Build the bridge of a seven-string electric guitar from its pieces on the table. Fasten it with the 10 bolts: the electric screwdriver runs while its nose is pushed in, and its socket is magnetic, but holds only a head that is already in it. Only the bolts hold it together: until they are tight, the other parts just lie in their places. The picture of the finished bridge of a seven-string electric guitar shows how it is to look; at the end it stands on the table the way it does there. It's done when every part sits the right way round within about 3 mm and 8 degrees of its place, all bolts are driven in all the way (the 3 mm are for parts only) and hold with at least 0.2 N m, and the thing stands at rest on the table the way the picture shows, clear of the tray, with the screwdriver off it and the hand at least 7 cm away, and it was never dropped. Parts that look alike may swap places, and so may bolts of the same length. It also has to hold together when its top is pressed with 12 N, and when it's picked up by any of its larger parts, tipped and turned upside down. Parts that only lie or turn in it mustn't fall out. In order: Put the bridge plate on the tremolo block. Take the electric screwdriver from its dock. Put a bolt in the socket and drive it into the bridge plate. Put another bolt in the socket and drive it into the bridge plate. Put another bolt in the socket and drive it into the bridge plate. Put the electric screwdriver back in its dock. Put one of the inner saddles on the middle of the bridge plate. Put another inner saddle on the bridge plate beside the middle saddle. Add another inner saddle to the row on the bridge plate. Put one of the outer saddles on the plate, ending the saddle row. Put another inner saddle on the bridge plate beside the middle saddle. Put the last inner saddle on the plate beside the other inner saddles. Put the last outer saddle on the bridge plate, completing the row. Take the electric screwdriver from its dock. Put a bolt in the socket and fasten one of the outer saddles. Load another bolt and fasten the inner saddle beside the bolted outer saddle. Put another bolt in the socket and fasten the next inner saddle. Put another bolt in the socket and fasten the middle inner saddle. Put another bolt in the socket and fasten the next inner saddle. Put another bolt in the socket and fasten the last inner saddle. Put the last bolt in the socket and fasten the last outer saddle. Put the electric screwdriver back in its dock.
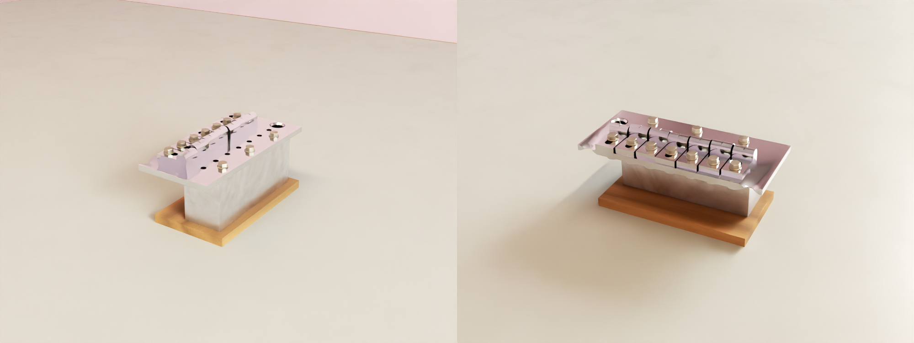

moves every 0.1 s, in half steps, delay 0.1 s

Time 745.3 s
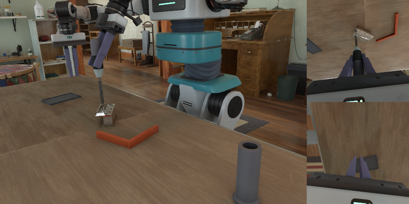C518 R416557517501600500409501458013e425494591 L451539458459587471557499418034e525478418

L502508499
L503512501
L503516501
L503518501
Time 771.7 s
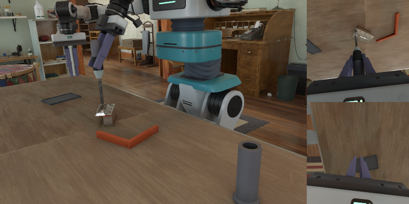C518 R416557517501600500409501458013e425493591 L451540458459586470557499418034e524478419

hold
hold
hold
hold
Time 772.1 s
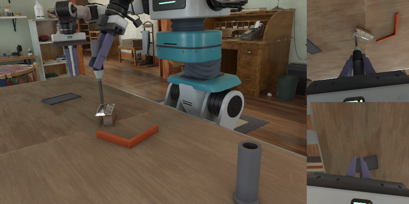C518 R416557517501600500409501458013e425493591 L451540458459586470557499418034e524478419

hold
hold
hold
hold
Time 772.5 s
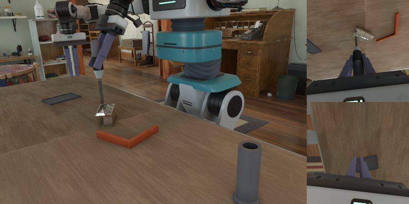C518 R417557517501600500409501458013e425493591 L451540458459586470557499418034e524478419

hold
hold
hold
hold
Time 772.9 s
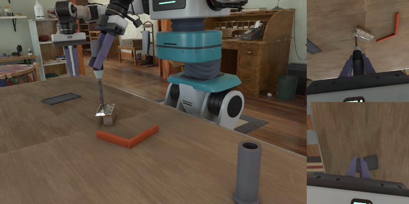C518 R417557517501600500409501458013e425493591 L451540458459586470557499418034e524478419

hold
hold
hold
hold
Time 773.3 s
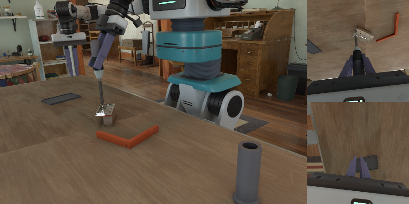C518 R417557517501600500409501458013e425493591 L451540458459586470557499418034e524478419

hold
hold
hold
hold
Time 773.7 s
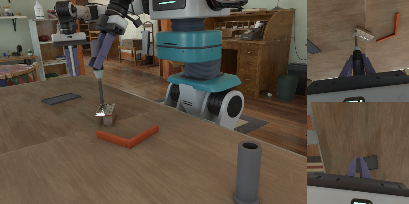C518 R417557517501600500409501458013e425493591 L451540458459586470557499418034e524478419

hold
hold
hold
hold
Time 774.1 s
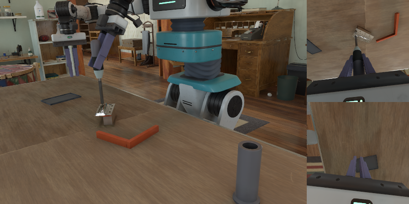C518 R417557517501600500409501458013e425493591 L451540458459586470557499418034e524478419

hold
hold
hold
hold
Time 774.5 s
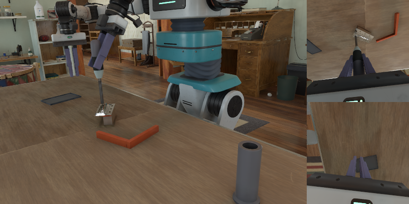C518 R416557517501600500409501458013e425493591 L451540458459586470557499418034e524478419

hold
hold
hold
hold
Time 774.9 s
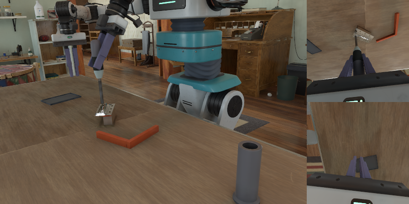C518 R417557517501600500409501458013e425493591 L451540458459586470557499418034e524478419

hold
hold
hold
hold
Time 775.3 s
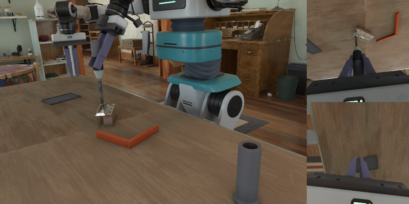C518 R417557517501600500409501458013e425493591 L451540458459586470557499418034e524478419

hold
hold
hold
hold
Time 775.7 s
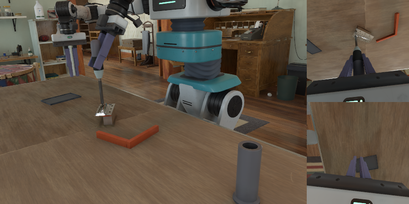C518 R417557517501600500409501458013e425493591 L451540458459586470557499418034e524478419

hold
hold
hold
hold
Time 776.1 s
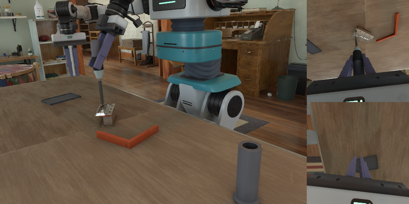C518 R417557517501600500409501458013e425493591 L451540458459586470557499418034e524478419

hold
hold
hold
hold
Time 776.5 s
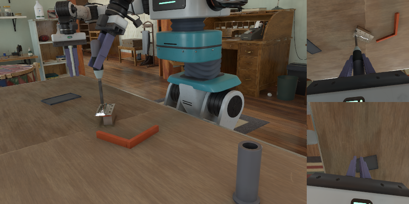C518 R417557517501600500409501458013e425493591 L451540458459586470557499418034e524478419

hold
hold
hold
hold
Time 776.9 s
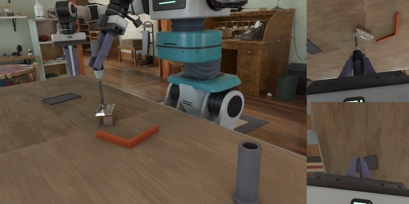C518 R417557517501600500409501458013e425493591 L451540458459586470557499418034e524478419

hold
hold
hold
hold
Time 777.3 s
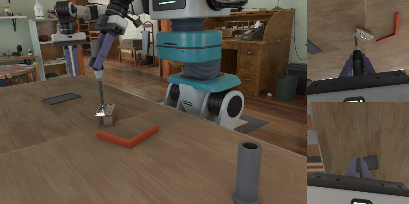C518 R417557517501600500409501458013e425493591 L451540458459586470557499418034e524478419

hold
hold
hold
hold
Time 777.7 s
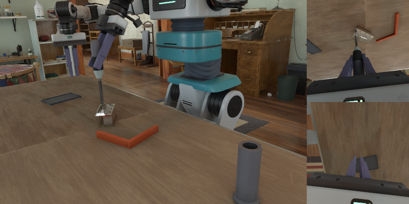C518 R417557517501600500409501458013e425493591 L451540458459586470557499418034e524478419

hold
hold
hold
hold
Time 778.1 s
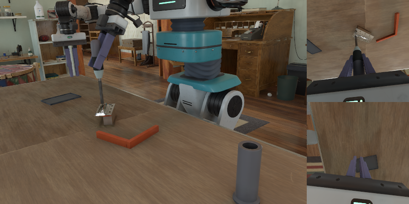C518 R417557517501600500409501458013e425493591 L451540458459586470557499418034e524478419

hold
hold
hold
hold
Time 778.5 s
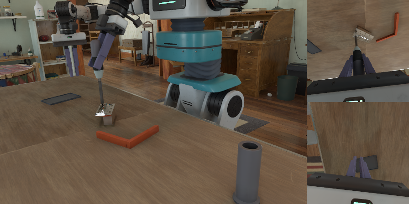C518 R417557517501600500409501458013e425493591 L451540458459586470557499418034e524478419

hold
hold
hold
hold
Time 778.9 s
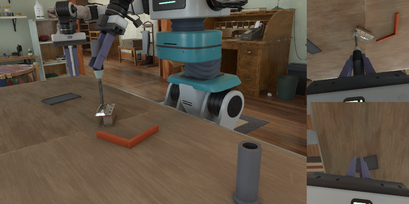C518 R416557517501600500409501458013e425493591 L451540458459586470557499418034e524478419

hold
hold
hold
hold
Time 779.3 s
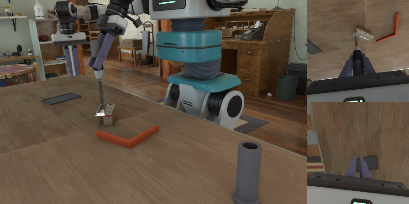C518 R417557517501600500409501458013e425493591 L451540458459586470557499418034e524478419

hold
hold
hold
hold
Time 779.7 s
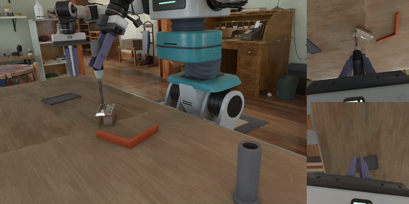C518 R417557517501600500409501458013e425493591 L451540458459586470557499418034e524478419

hold
hold
hold
hold
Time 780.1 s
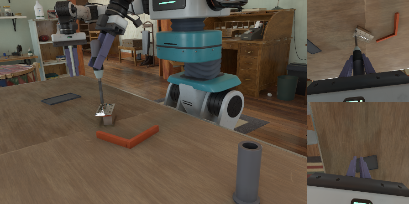C518 R416557517501600500409501458013e425493591 L451540458459586470557499418034e524478419

hold
hold
hold
hold
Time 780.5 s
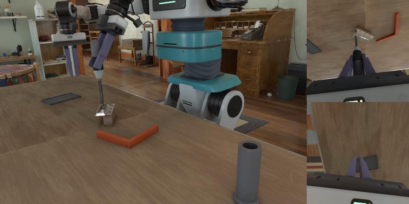C518 R416557517501600500409501458013e425493591 L451540458459586470557499418034e524478419

hold
hold
hold
hold
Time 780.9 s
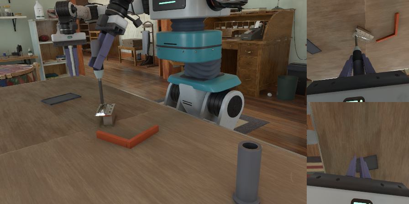C518 R416557517501600500409501458013e425493591 L450540458459586470557499418034e524478419

hold
hold
hold
hold
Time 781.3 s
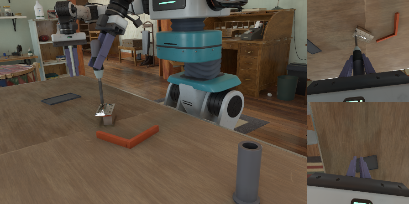C518 R417557517501600500409501458013e425493591 L451540458459586470557499418034e524478419

hold
hold
hold
hold
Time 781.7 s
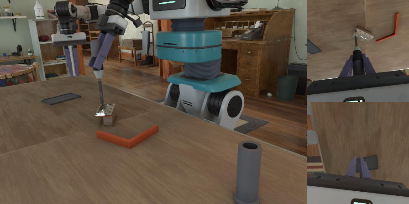C518 R416557517501600500409501458013e425493591 L451540458459586470557499418034e524478419

hold
L502516499
L502514499
L502510499
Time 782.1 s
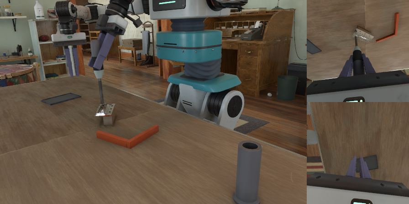C518 R416557517501600500409501458013e425493591 L451540458459586470557499418034e524478419

L501504497
L501500497
L502498499
L500496500
